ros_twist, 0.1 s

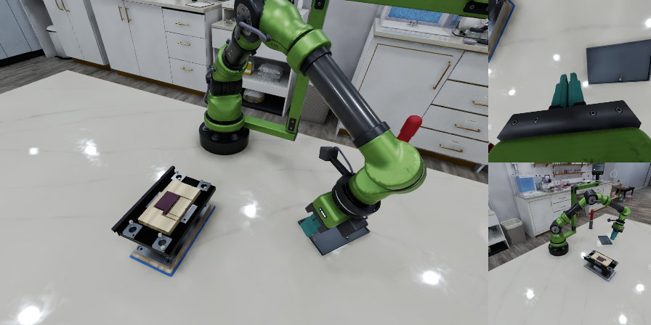R 296 337 92, -10 -29 -95, -78 61 -10, 6. Camera 607 294 500, -70 -25 -67, -38 92 6

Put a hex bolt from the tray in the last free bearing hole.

twist: {linear: {x: 0.123, y: -0.135, z: 0.048}, angular: {x: -0.55, y: 0.24, z: 0.30}}
gripper: {position: 0.000}
